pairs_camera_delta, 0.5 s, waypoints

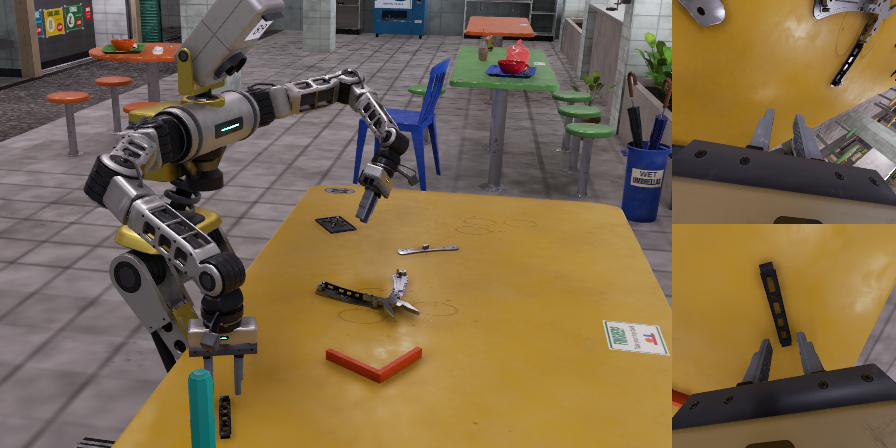R -190 277 1317, -3 94 35, -99 3 -15, 35. L 68 -20 1953, -39 91 -14, -32 -28 -91, 28. Base. Camera 747, 1 -94 -34

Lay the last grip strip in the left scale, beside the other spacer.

R: position x=-1 y=+24 z=+8 rotation rx=-0.1 ry=+0.0 rz=+0.0 | L: position x=+0 y=+0 z=+0 | base forward=+0 left=+0 turn_left=+0.0
